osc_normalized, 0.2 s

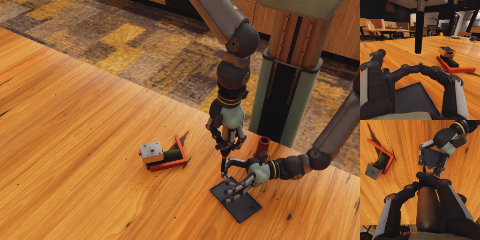R 525 2 1004, -1 -2 -100, 1 100 -2, 25, tips 0 -9 144, 23 2 146, 0 34 146, -23 -1 145. L 518 14 846, 64 -76 0, -76 -64 0, 0, tips 0 9 129, 23 -78 145, 0 -7 131, -23 -78 145. Base. Camera 1121 245 1679, -61 -39 -69, -54 84 0

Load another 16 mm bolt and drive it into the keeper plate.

[-0.003, 0.001, -0.006, 0.002, -0.005, 0.007, 0.83, 0.000, 0.000, 0.000, 0.000, 0.000, 0.000, 0.000, 0.000, 0.000, 0.000, 0.000, 0.000, 0.000, 0.000, 0.000, 0.000, 0.000, 0.000, 1.00, 0.000, 0.000, 0.000, 0.000, 0.000, 0.000, 0.000, 0.000, 0.000, 0.000, 0.000, 0.000, 0.000, 0.000, 0.000]
